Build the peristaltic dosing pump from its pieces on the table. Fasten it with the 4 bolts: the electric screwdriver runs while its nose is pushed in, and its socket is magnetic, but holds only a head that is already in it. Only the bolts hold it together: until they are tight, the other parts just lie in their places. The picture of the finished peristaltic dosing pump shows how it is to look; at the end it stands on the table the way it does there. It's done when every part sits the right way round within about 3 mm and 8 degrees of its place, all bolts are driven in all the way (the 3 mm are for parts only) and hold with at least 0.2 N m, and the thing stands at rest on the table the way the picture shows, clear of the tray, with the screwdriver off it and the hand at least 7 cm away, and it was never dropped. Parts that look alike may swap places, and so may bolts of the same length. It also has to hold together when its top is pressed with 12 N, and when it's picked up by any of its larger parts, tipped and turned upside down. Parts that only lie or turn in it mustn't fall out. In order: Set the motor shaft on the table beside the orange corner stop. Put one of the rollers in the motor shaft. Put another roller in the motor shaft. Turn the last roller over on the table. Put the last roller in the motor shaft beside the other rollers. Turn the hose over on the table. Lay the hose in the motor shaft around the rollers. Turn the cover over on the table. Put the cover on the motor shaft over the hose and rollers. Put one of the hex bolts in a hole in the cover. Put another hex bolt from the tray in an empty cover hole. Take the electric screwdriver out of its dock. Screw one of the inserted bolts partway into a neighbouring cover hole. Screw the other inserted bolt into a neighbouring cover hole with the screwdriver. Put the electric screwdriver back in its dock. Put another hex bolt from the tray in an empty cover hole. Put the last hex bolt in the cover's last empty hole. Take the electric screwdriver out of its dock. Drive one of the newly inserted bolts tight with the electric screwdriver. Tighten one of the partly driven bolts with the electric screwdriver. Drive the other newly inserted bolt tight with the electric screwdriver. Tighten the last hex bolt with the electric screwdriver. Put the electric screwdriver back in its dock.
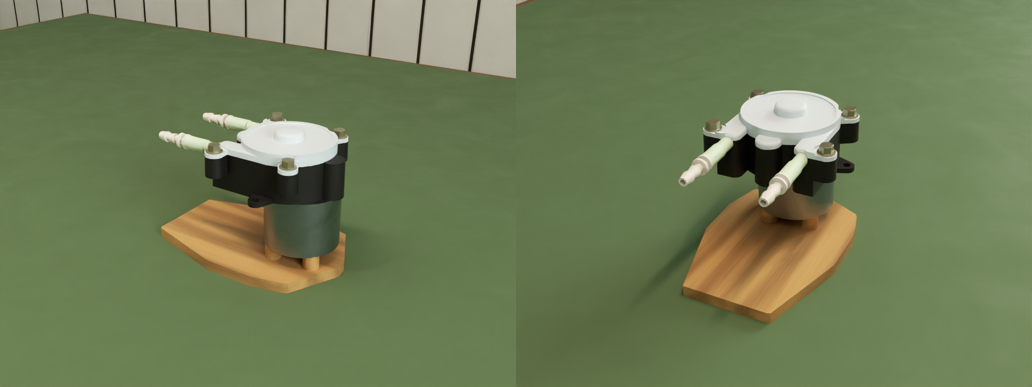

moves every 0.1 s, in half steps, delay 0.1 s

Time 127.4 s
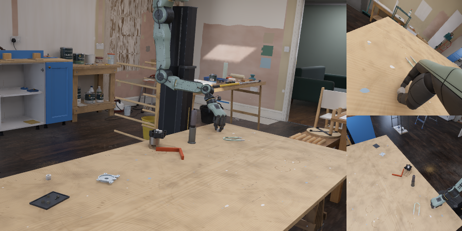C513 R581646835500600500553499415006t519537648i522570650m508552579r487549570e487577900

Rt502514496r500501498
Rm500501499r500502499
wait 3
Rt503514496
hold
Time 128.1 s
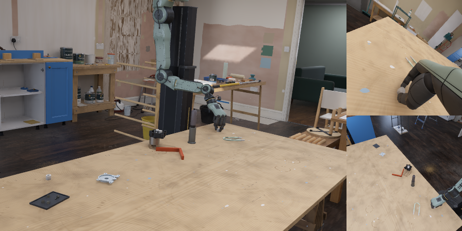C513 R581646835500600500553499415006t519537648i522570650m508554576r487552568e487577900

hold
hold
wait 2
Ri501487495
hold
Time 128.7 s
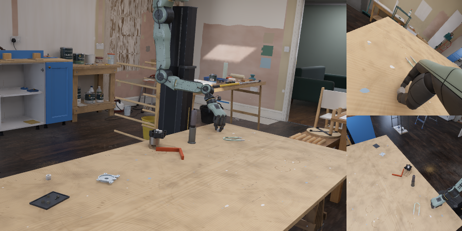C513 R581646835500600500553499415006t520537648i522570650m508554576r487552568e487577900

hold
Ri502487496
hold
hold
